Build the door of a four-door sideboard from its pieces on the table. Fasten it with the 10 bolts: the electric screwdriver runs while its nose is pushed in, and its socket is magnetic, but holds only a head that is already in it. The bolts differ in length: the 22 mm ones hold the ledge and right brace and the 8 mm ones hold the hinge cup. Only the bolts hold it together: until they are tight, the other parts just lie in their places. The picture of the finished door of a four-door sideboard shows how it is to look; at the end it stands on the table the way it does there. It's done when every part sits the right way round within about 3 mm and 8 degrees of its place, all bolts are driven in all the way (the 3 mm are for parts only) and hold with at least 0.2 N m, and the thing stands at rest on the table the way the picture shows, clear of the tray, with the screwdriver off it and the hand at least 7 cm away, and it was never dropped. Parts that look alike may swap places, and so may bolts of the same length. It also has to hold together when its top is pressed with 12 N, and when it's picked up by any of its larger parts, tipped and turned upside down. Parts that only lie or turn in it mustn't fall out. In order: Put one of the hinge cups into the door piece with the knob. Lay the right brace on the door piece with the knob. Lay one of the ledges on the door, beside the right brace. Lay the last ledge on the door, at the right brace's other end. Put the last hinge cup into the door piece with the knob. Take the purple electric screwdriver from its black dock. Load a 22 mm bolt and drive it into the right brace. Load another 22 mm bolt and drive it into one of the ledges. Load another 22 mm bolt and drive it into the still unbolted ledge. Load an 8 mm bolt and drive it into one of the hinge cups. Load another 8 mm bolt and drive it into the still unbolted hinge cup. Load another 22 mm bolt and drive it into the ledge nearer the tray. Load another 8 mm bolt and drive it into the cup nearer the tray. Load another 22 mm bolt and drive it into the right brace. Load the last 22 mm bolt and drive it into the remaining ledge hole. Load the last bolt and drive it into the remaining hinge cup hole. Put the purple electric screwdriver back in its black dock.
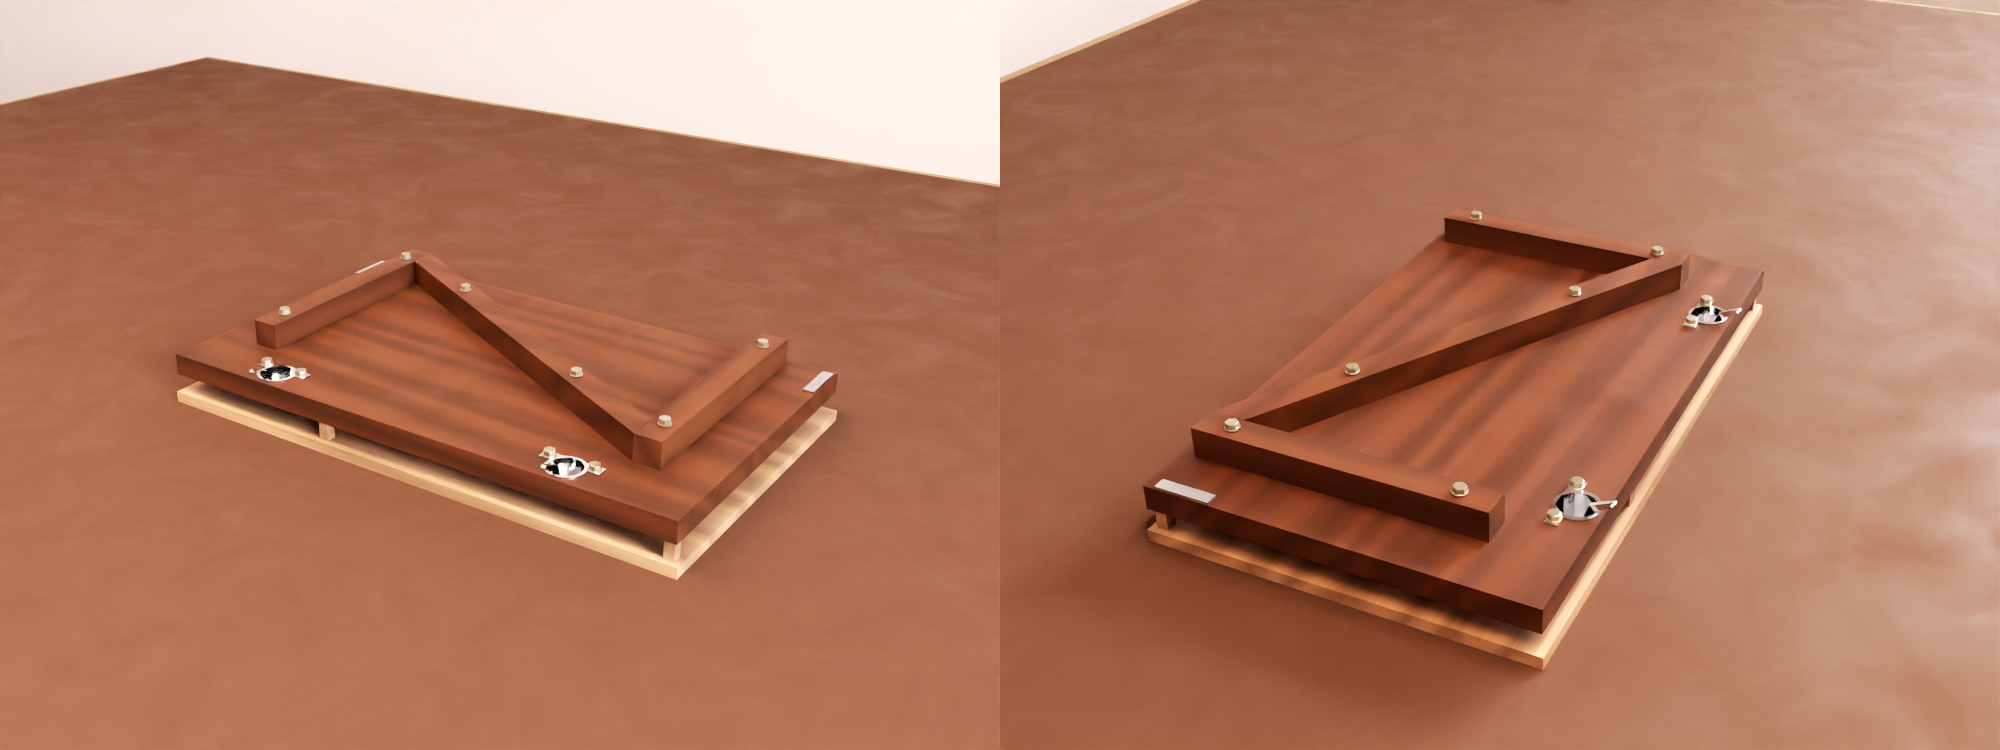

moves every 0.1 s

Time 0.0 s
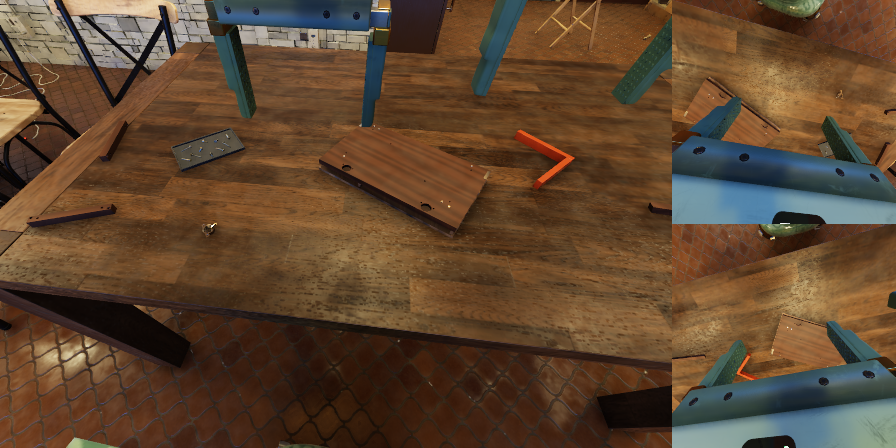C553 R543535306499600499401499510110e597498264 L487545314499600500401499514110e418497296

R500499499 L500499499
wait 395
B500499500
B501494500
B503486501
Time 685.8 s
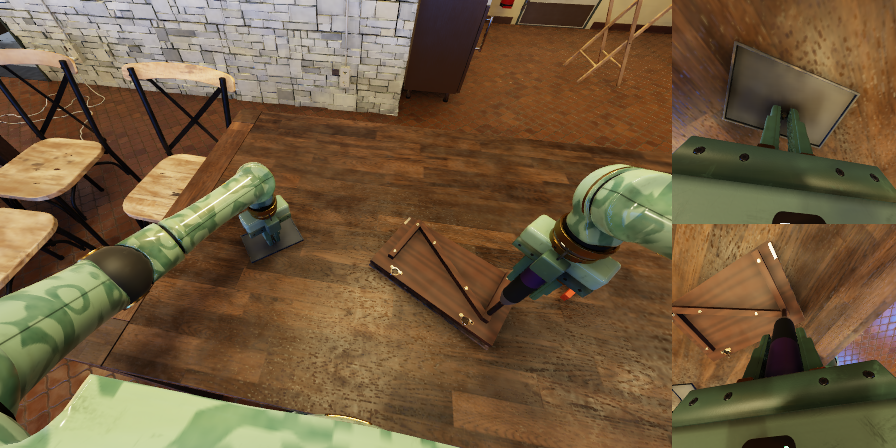C553 R578618302500600499560499420033e625564246 L454663353500600500581500559011e416594292

L500499500
L501496500
R501504500500501500500 L502493499500500500503
L503491497
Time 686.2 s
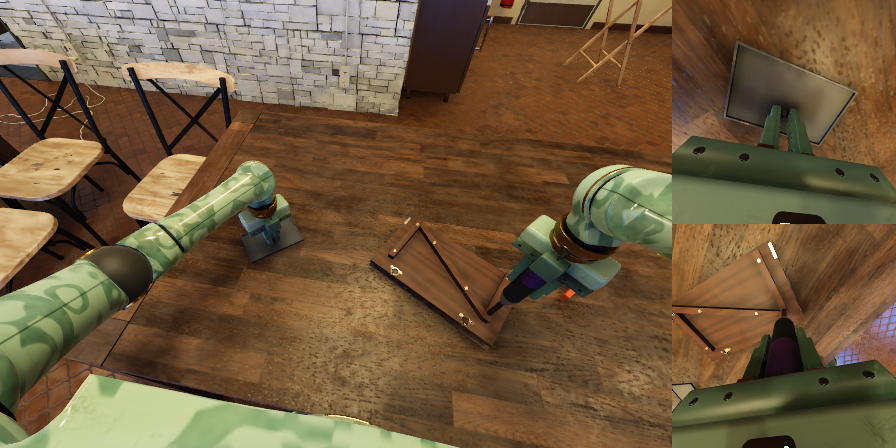C553 R578618302500600499560499420033e625564246 L455662353500600500581500559011e416594292

L503492495
L504494494
L503496495500500501503
L501499498500500501497
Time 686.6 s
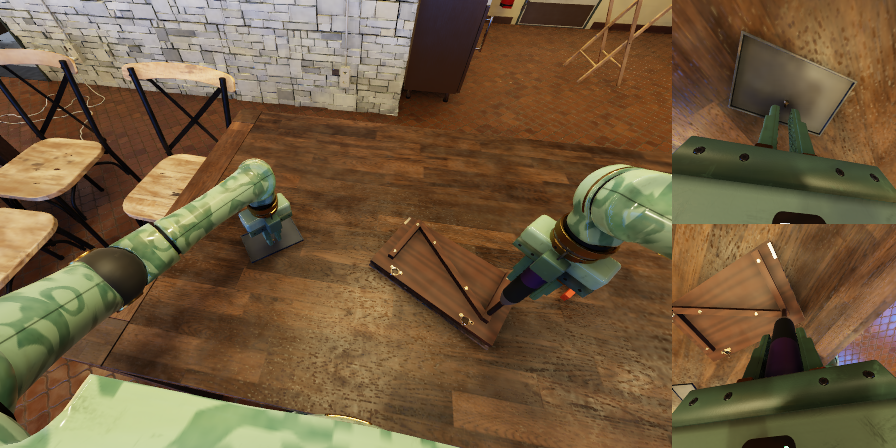C553 R578618303500600499560499420033e625564246 L456659350500600501581500559014e414594291

hold
hold
L501499500
hold
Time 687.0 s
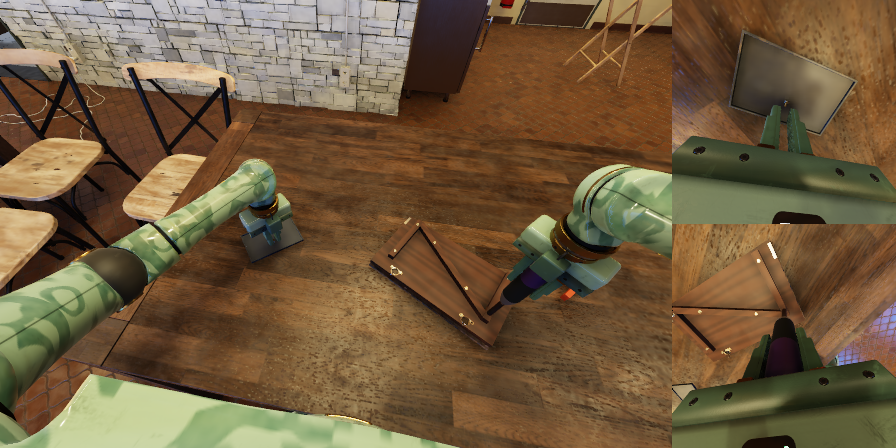C553 R578618302500600499560499420033e625564246 L456659350500600501581500559011e414594291

hold
L500500500500500500503
hold
L500500500500500500497
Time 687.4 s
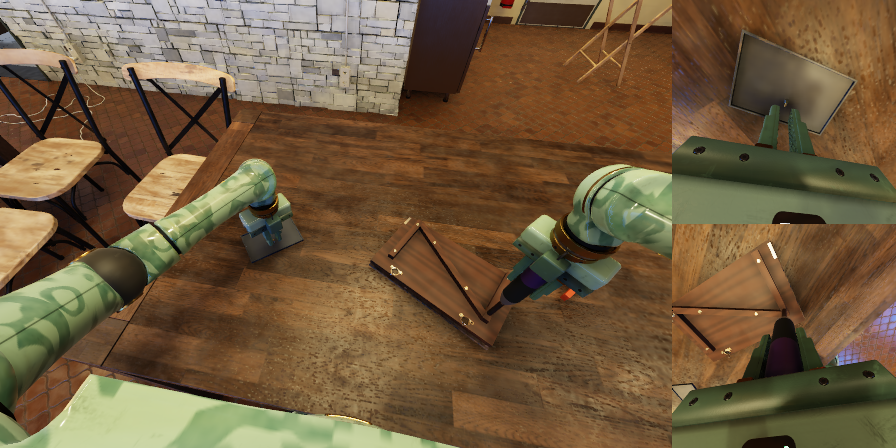C553 R578618302500600499560499420033e625564246 L456659350500600501581500559013e414594291

hold
hold
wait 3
L500500500500500500503
hold
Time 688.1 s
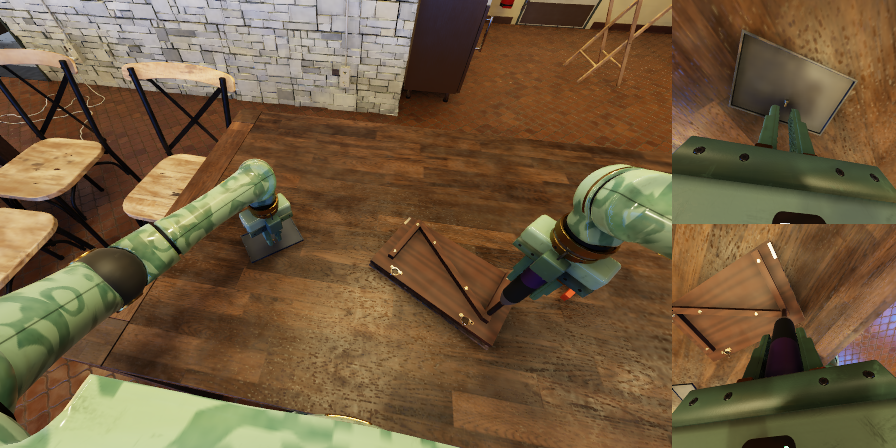C553 R578618302500600499560499420033e625564246 L456659350500600501581500559014e414594291

L500500500500500500497
hold
hold
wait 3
L501500500500500500503
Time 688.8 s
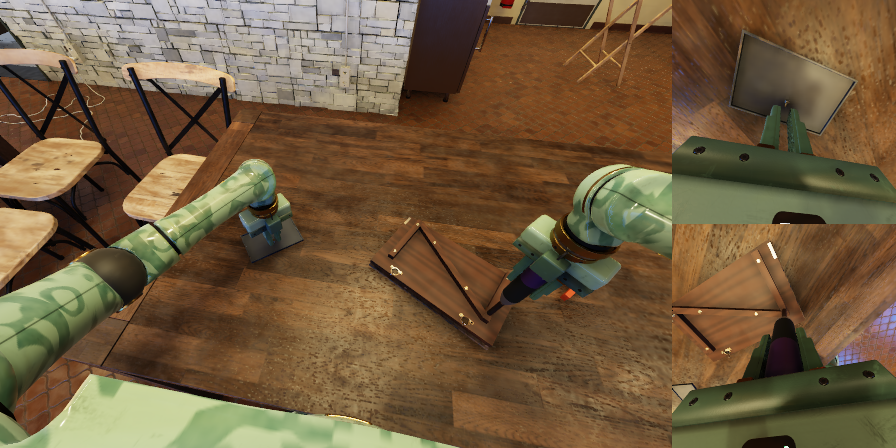C553 R578618302500600499560499420033e625564246 L456659350500600501581500559013e414594291

hold
L500500500500500500497
hold
hold
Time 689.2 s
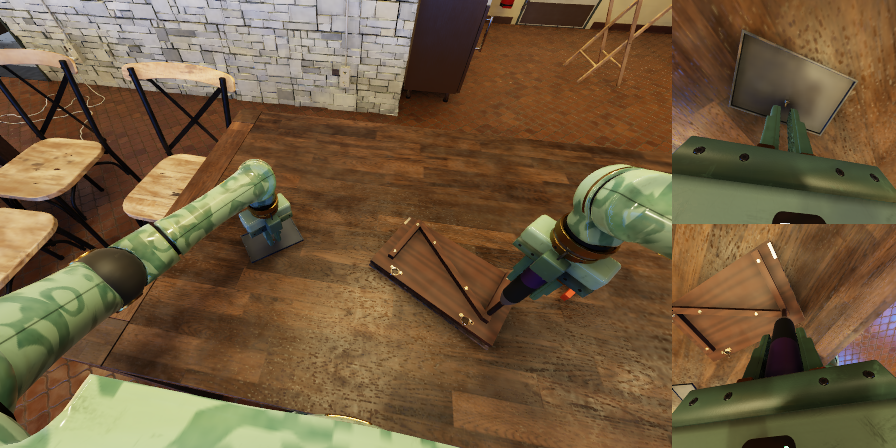C553 R578618302500600499560499420033e625564246 L456659350500600501581500559011e414594291

hold
hold
hold
L500499500500500500503
hold
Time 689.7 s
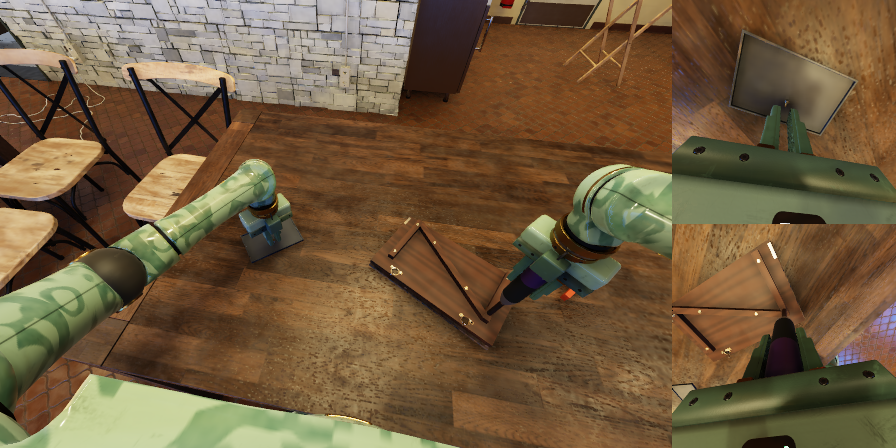C553 R578618302500600499560499420033e625564246 L456659350500600501581500559011e414594291

hold
L501500500500500500497
hold
hold
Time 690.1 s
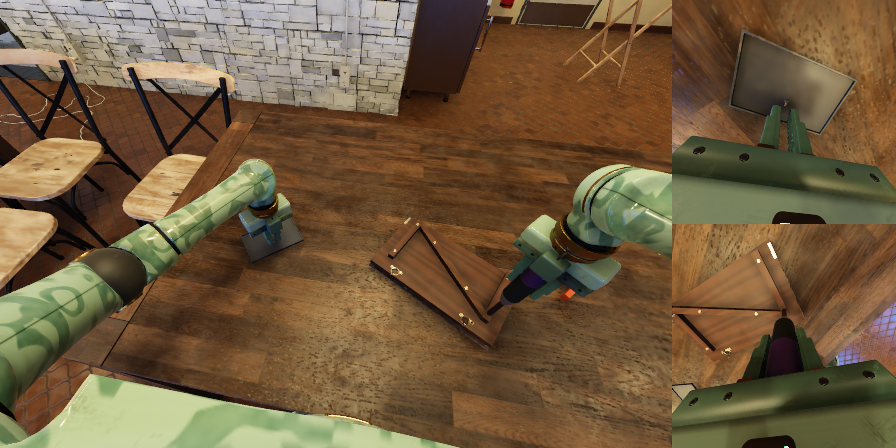C553 R578618302500600499560499420033e625564246 L456659350500600501581500559011e414594291

L500502500
L501503500500499500500
L501504500
L501505501500499500503
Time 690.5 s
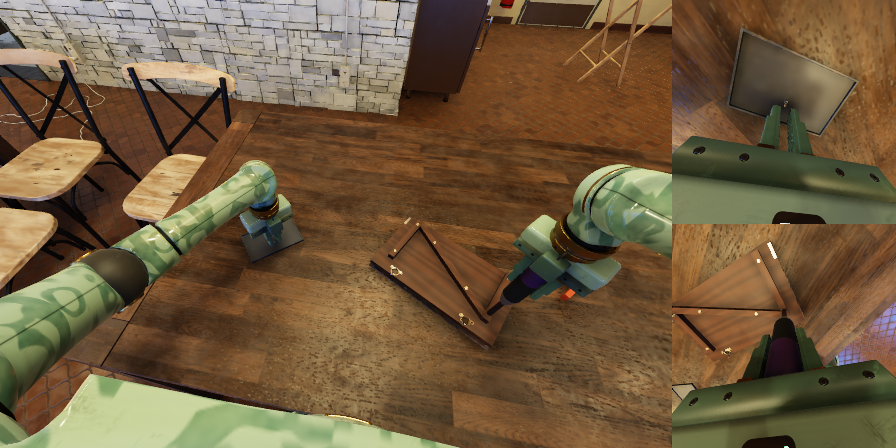C553 R578618302500600499560499420033e625564246 L456660350500600501580500560011e414594291

L500505500
L500505500500500500497
L500505500
L500504500
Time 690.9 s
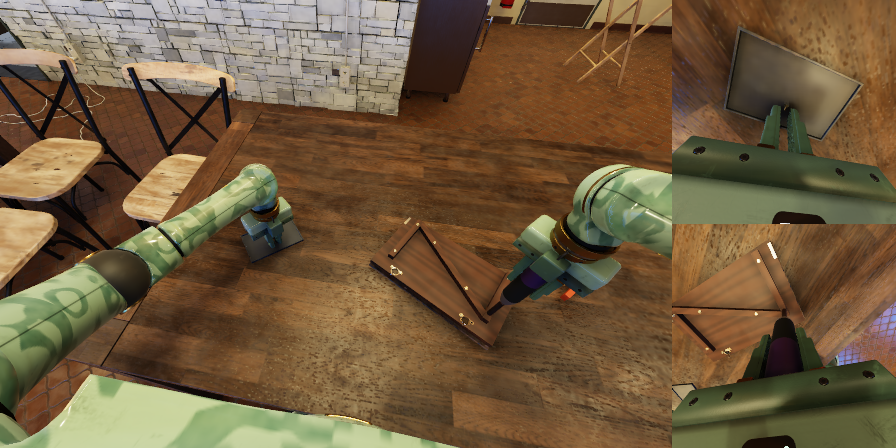C553 R578618302500600499560499420033e625564246 L456662350500600501580500560011e415595291

L500503500
L500503500
hold
L500500500500500500503
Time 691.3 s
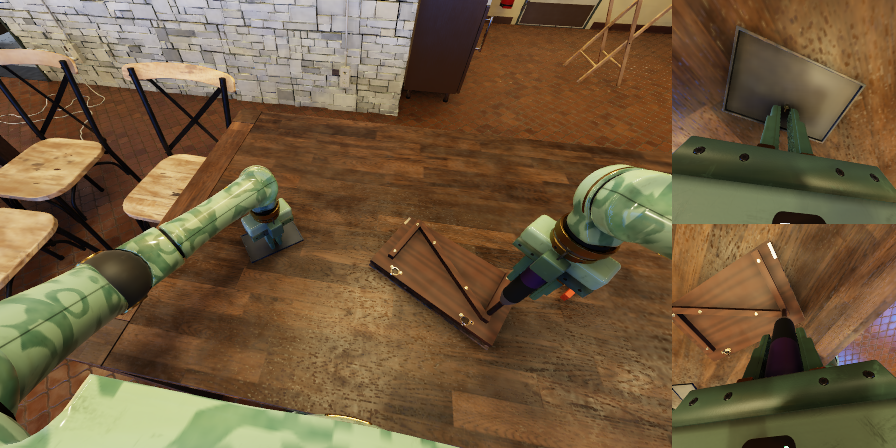C553 R578618303500600499560499420033e625564246 L456663350500600501580500560011e415595291

L500500500500500500503
L501500500500500500497
hold
hold
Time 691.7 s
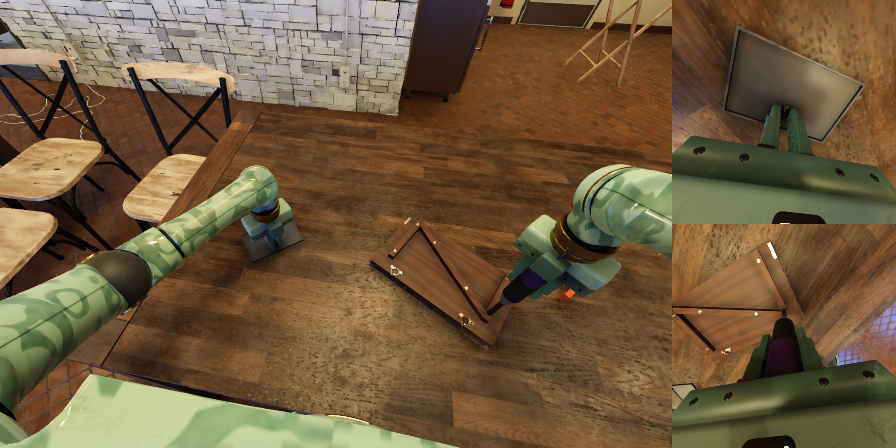C553 R578618303500600499560499420033e625564246 L456663350500600501580500560011e415595291

hold
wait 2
L500500500500500500503
L500500500500500500503
L500500500500500500497
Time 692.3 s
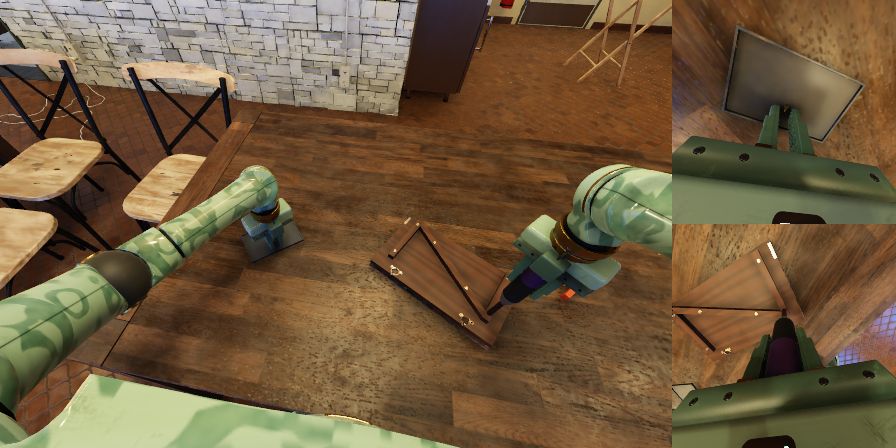C553 R578618302500600499560499420033e625564246 L456663350500600501580499560009e415595291

hold
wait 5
L500500500500500500491
hold
hold
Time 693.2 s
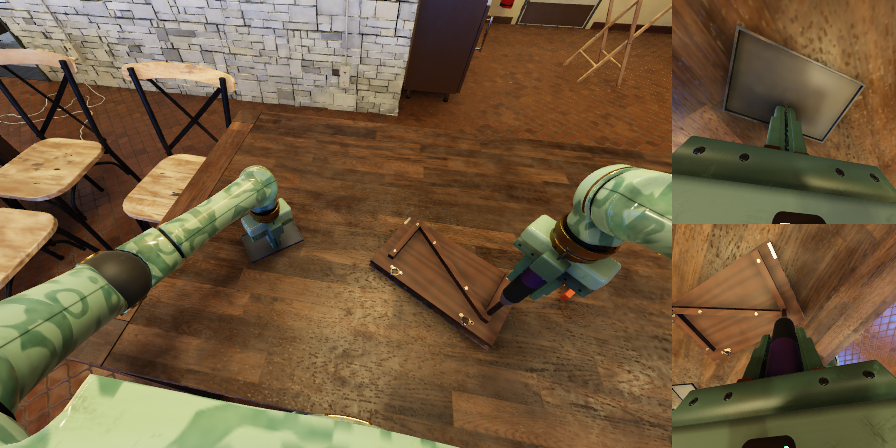C553 R578618302500600499560499420033e625564246 L456663350500600501580499560002e415595291

hold
L501498500
L500495500
L500490500
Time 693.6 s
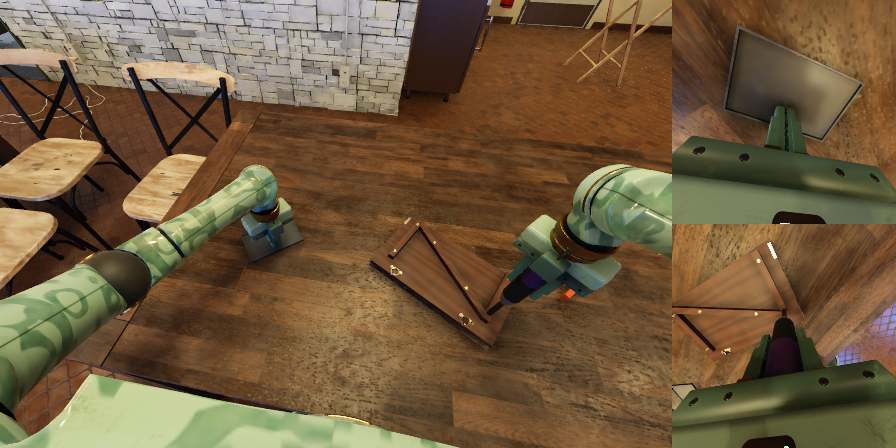C553 R578618302500600499560499420033e625564246 L456662350500600501580499560002e415595291

L499485500
L499483499
L500485499
L501490499
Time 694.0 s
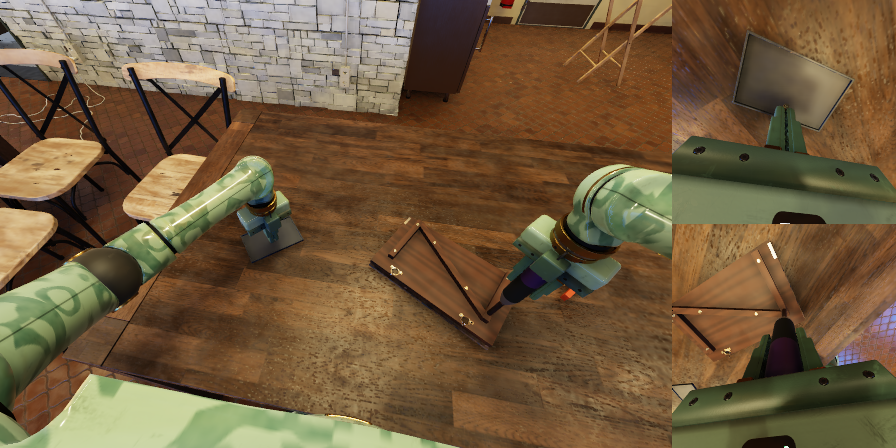C553 R578618303500600499560499420033e625564246 L456656350500600501580499560002e412593291

hold
hold
hold
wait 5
R500503499
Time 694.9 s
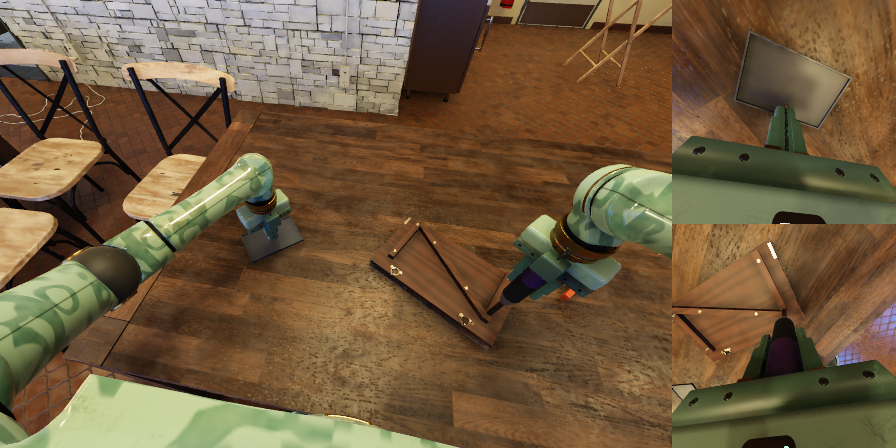C553 R578618302500600499560499420033e625564246 L456655350500600501580499560002e412593291

R500500499
R499497500499500499500
R495498504496500496500
R490500509493500493500 L500499500
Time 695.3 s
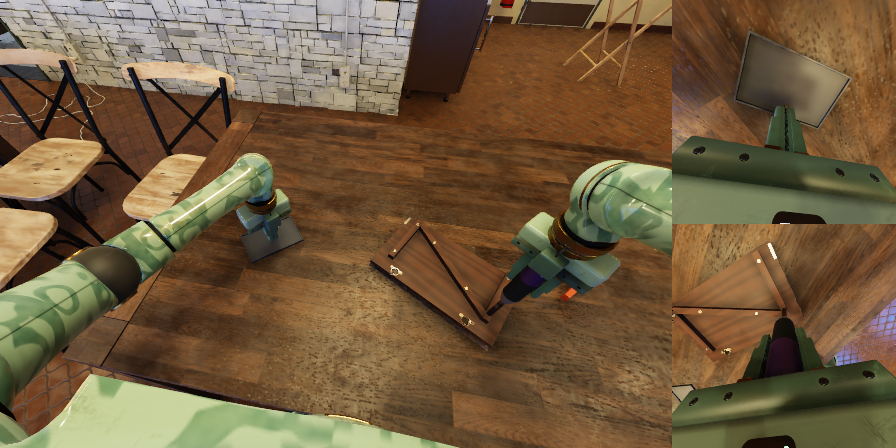C553 R577617303503600496559495420033e623564249 L456655350500600501580500560002e412593291

R487501512492500491500
R486502513492500491500
R486503512492500491500
R486503512492499492500
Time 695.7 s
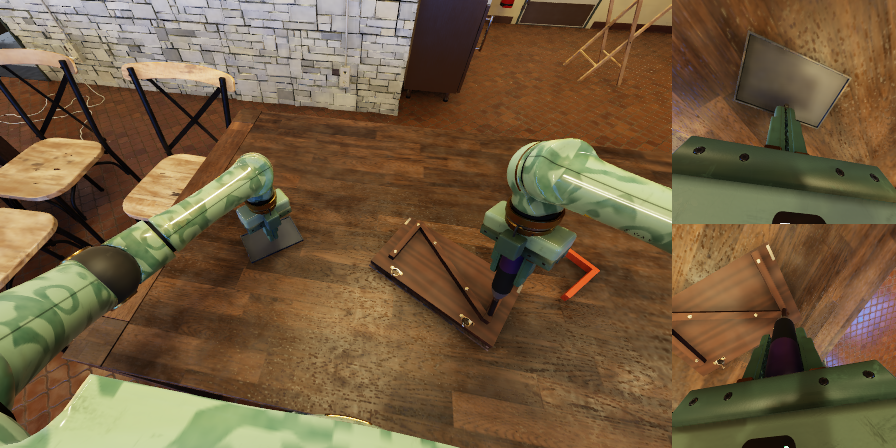C553 R571618308519596480557473422033e613562266 L456654350500600501580500560002e412593291

R488503510494499493500
R490501509496500494500
R493495506497500496500
R496488503498500498500
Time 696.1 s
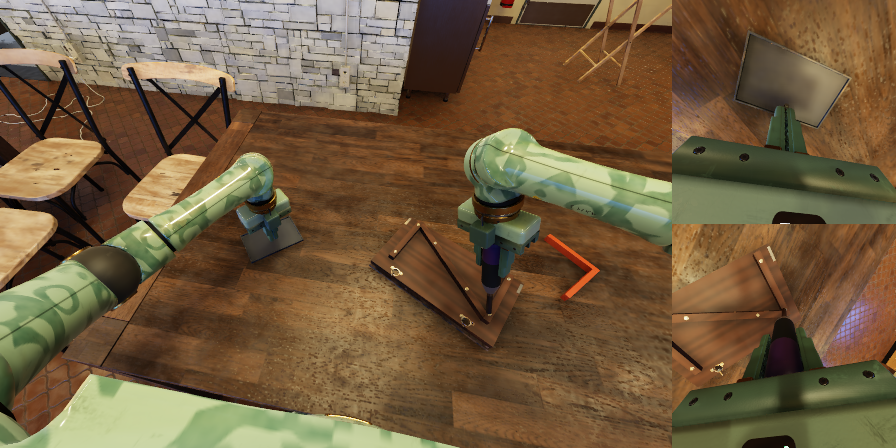C553 R567618312529592472554460426033e605559276 L456655350500600501580500560002e412593291

R498482501499500499500
R499481500
R500485500
R500490500
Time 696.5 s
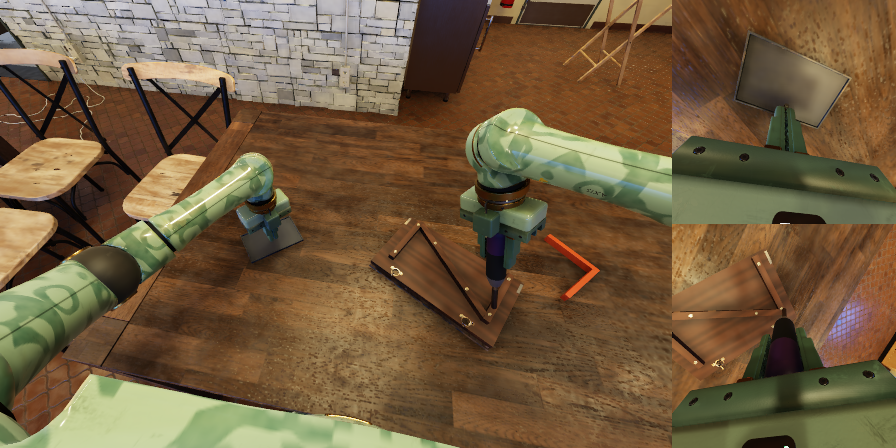C553 R567612312529591471554459426033e605554278 L456655350500600501580500560002e412593291

hold
hold
hold
hold
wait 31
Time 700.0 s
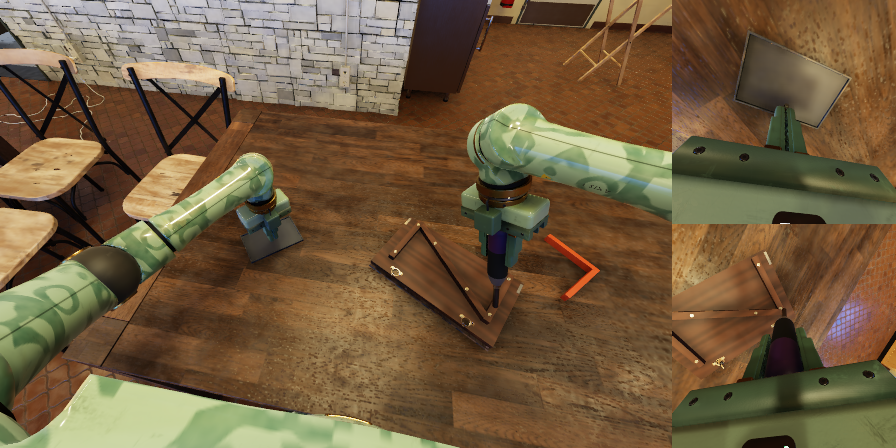C553 R567611312529591471554459426033e605553278 L456655350500600501580500560002e412593291

R497498500500501502500 L502499499501502500500
R494497502502502505500 L506497498504505500500
R488497505504504511500 L511495495508511501500
R481496507507507517500 L516492492513518501500
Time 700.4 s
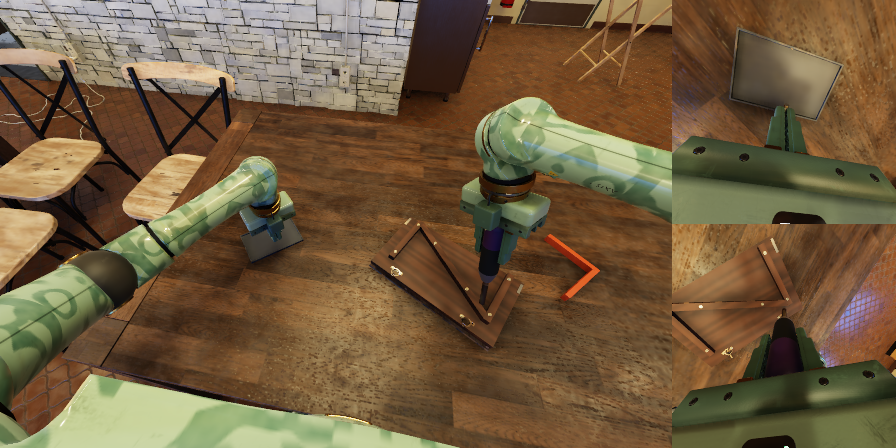C553 R563610314517595474554469422033e606555276 L459653348500600509587496550002e411594290

R476494509509509522500e509522484 L521490491517523502500
R471492511509510526500 L525488490518526503500
R470491512509511529500 L526488490519526504500
R469490513509511529500 L525488490520526506500
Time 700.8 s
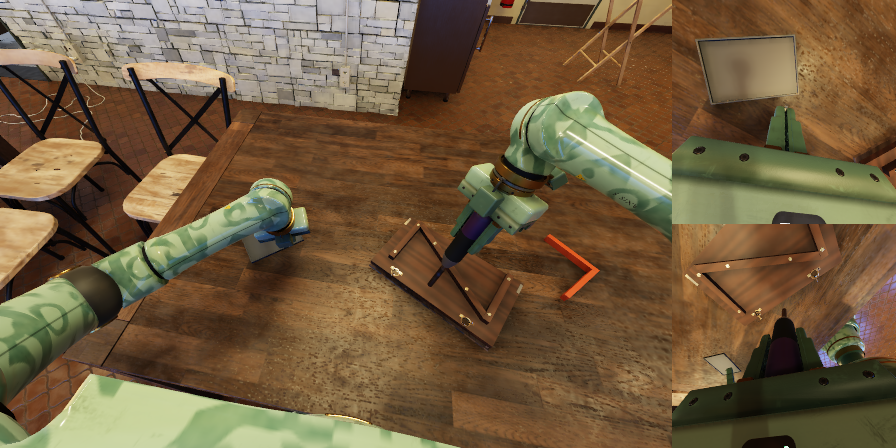C553 R551608319475596487547500412033e609565269 L469649344503593536599492512002e407596285

R469488513509511529500 L525487490520525508500
R469487513508511529500 L527487489520524510500
R472488512507510528500 L528486488520523512500
R476488511507509526500 L527485488521522513500
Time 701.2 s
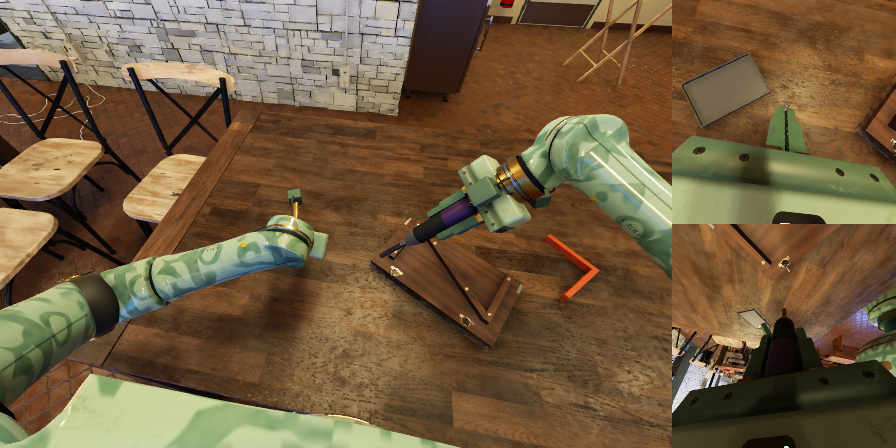C553 R539603325437578504527526407032e610576262 L480643340506579561596511476002e408598283

R481489508505507521500 L526485489521521514500
R487492505503504514500 L526486488521519516500
R493496503502502508500 L526486488521517518500
L527485488521516519500
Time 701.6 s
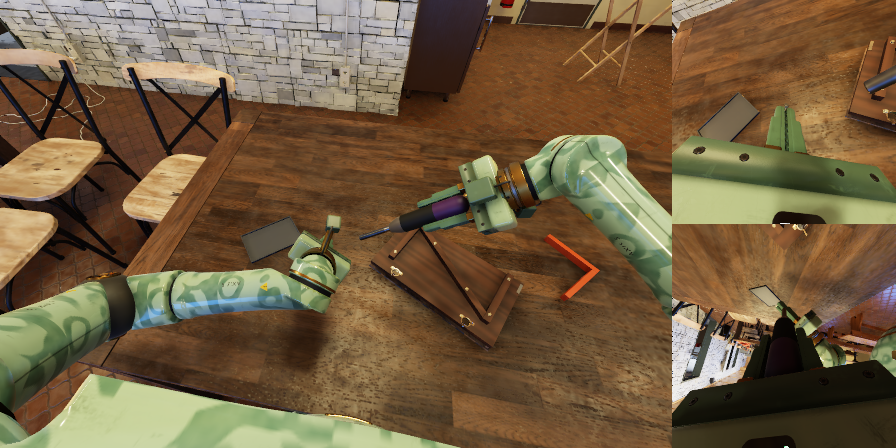C553 R534601327425565511516534408033e609583257 L491637336509559580580544459002e413600284

R500498499 L526485489521515519500
L524486489520513518500
L519489491516509515500
L513492493510506510500
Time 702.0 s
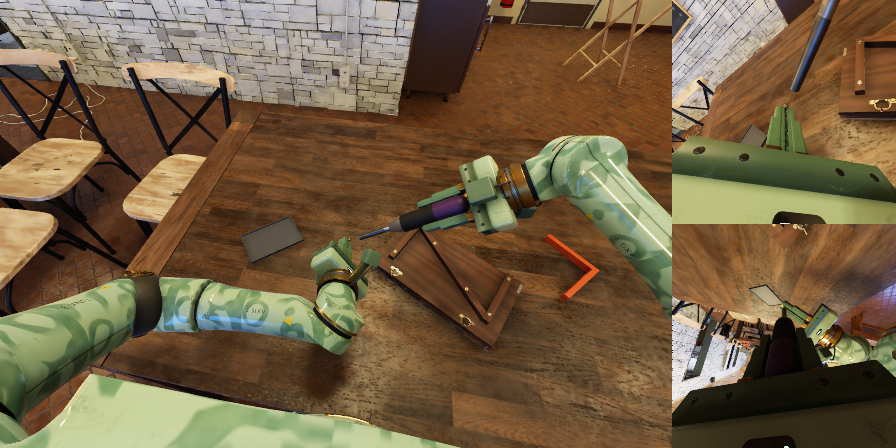C553 R534601327425565511516534408033e609583257 L500632333511539592558572462002e422601286

L507495496505503505500
R500498500500500501500 L503498498502501502500
hold
R500499499
hold
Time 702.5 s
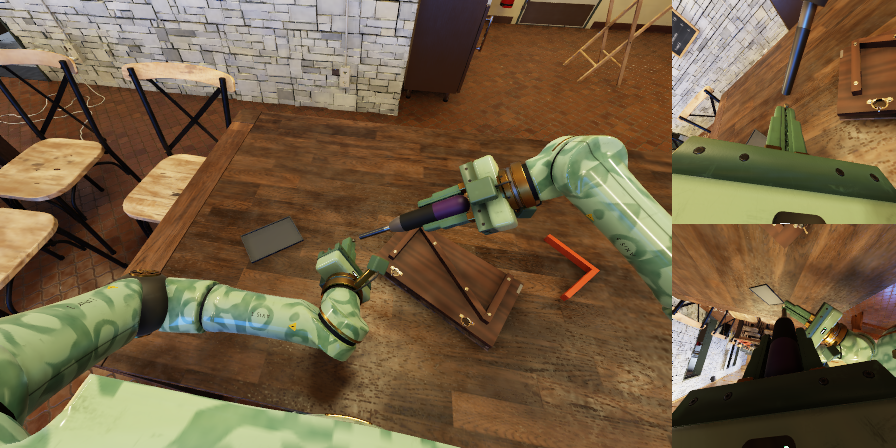C553 R534601327424565511516534408033e609583257 L502631332512536593555575464002e424601286

L499499500
hold
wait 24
L501498499
L502496499
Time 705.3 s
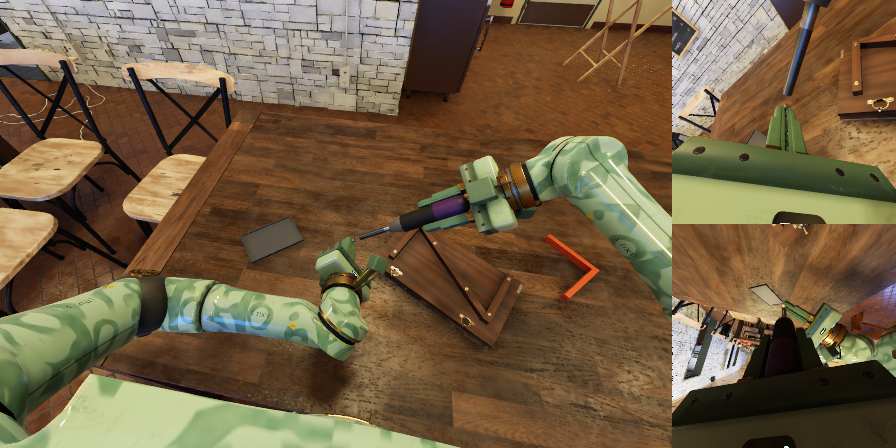C553 R534601327425565511516534408033e609583257 L502631332512536592555575464002e424601286

L504493498
L505491498
L505492498
L503494498
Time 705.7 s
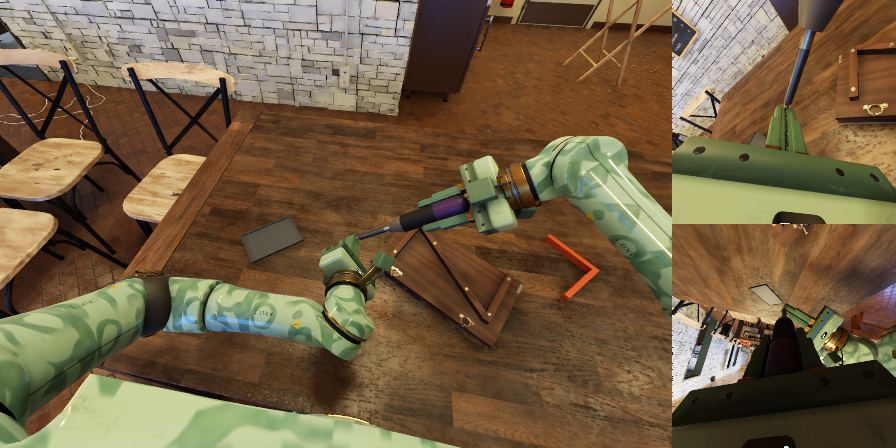C553 R534601327425565511516534408033e609583257 L503628332512536592555575463002e426602286

L502497499
L502498499
L502498499499502500500
L502497499497503500500
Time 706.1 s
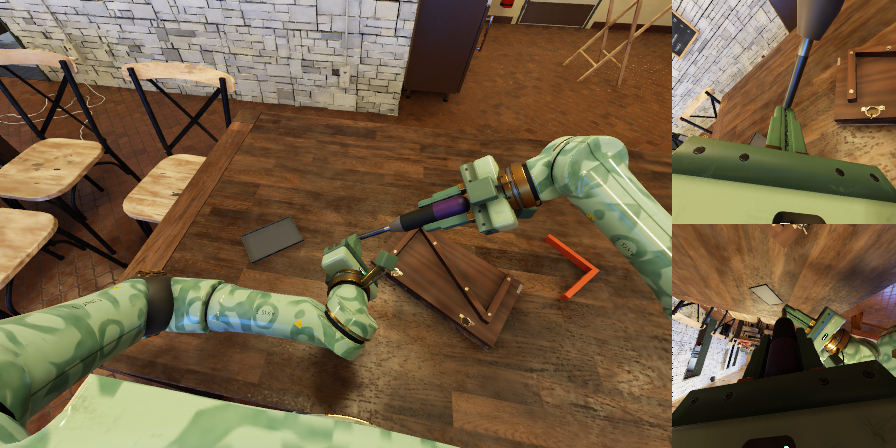C553 R534600327424565511516534408033e609583257 L504627331513537592555575463002e426602286

L501497499496503501500
L502496499498503500500
L502497499502500499500
L502498499505496499500
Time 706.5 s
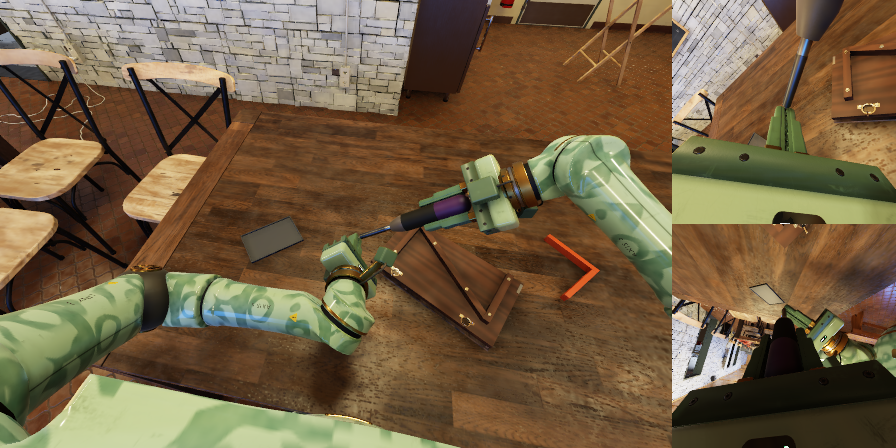C553 R534600327424564511516534408033e609583257 L505626331514540591553574459002e425601287

L502498499507495499500
L502497499507495498500
L501498499503499499500
L500499499498503500500
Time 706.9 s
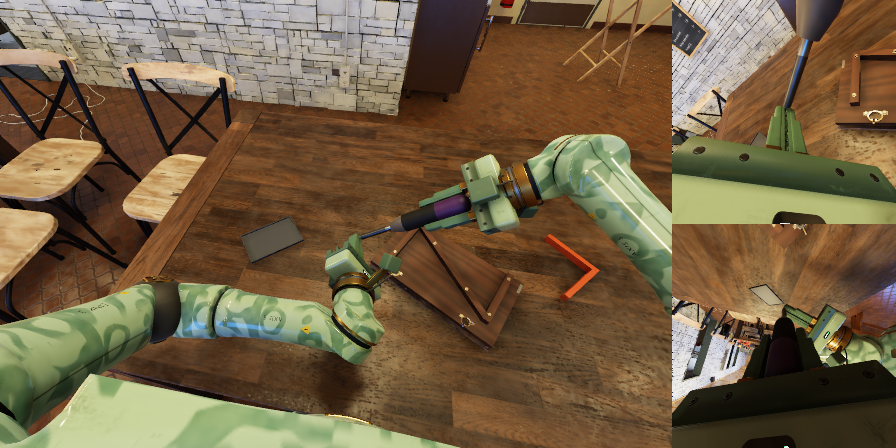C553 R535600327425565511516534408033e609583257 L505626331509533594556576468002e428603284

L500498499497504500500
hold
L501498499
hold
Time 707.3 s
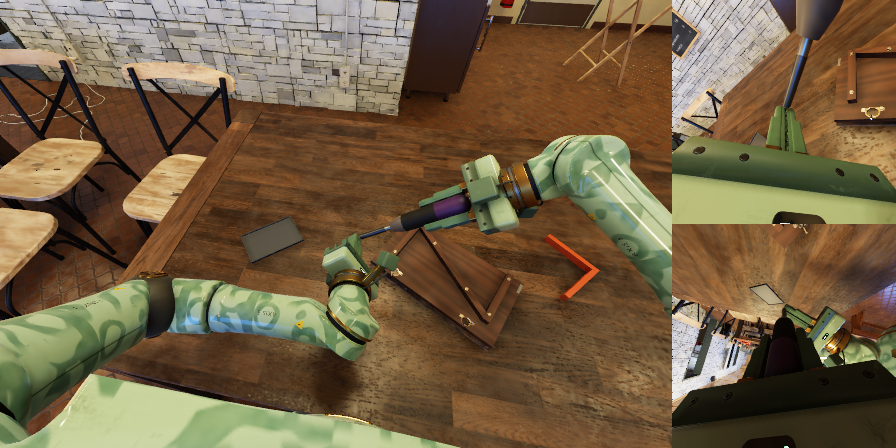C553 R534600327424565511516534408033e609583257 L504627331511536593555575464002e427602286

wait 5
L500499499
L499500498
L499500499
hold
L501499500496503501500
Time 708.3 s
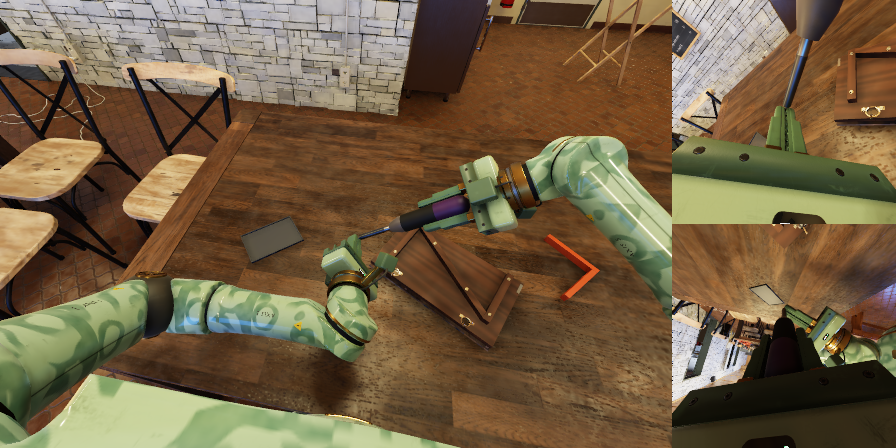C553 R534601327425565511516534408033e609583257 L504627331512536593555575464002e426602286

L501498499492507501500
L502497499492507501500
hold
L502498499503498499500
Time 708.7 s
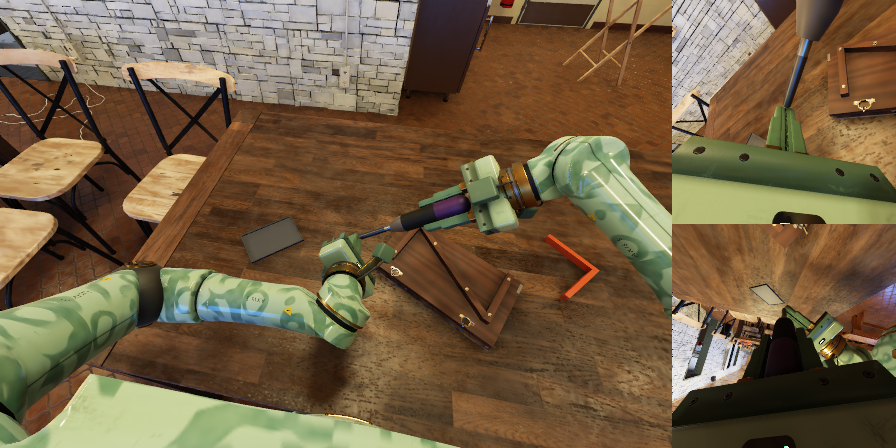C553 R534600327425565511516534407033e609583257 L505627331518545588551572453001e423599288

L502498499510492498500
L502498499514489497500
R498500499 L501497499514489497500
L501498499505497499500
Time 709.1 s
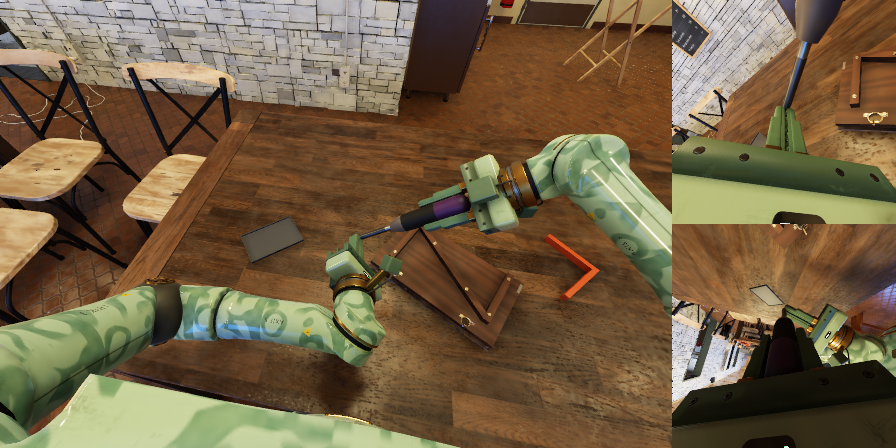C553 R534600327425565511516534407033e609583257 L505626331506529595558577473002e430604283

L500499499494506501500
L499499499492507501500
hold
L501499499500501500500
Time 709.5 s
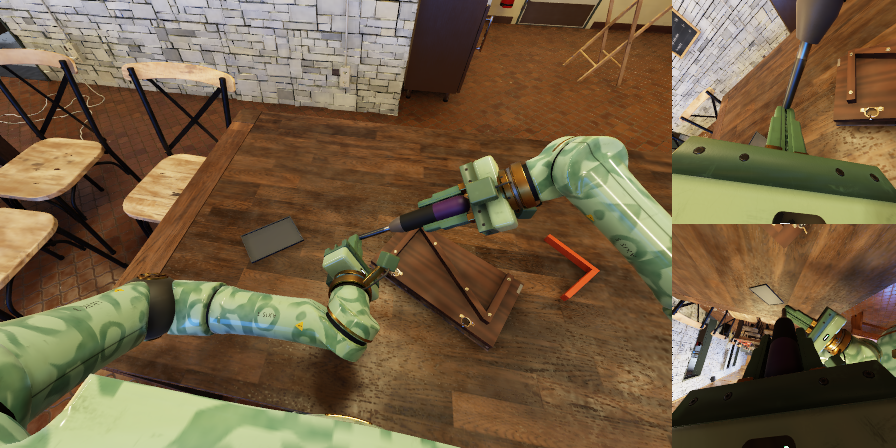C553 R534601327425565511516534407033e609583257 L505626331511536592555575464001e427602285

hold
hold
hold
hold
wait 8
